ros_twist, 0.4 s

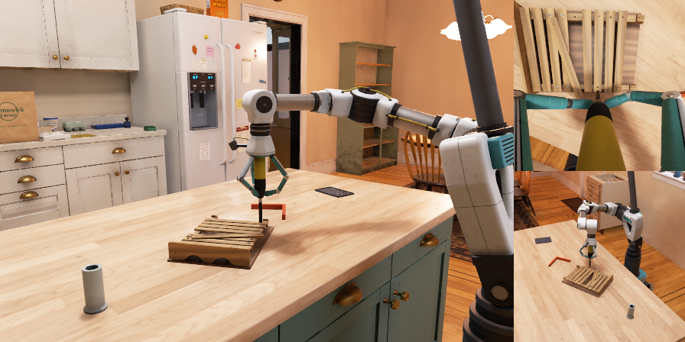R 612 188 119, 2 -2 -100, 1 -100 2, 20, tips 0 -17 166, 15 7 166, -14 7 165. Base. Camera -166 1018 446, 68 -71 -20, -72 -69 -1

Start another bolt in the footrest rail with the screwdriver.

twist: {linear: {x: 0.014, y: 0.007, z: -0.008}, angular: {x: 0.00, y: 0.00, z: 0.00}}
gripper: {position: 0.005}
thumb: {thumb_x: 0.000, thumb_y: 0.000, thumb_z: 0.000}
index: {index_x: 0.000, index_y: 0.000, index_z: 0.000}
middle: {middle_x: 0.000, middle_y: 0.000, middle_z: 0.000}
cmd_vel: {linear: {x: 0.000, y: 0.000}, angular: {z: 0.000}}
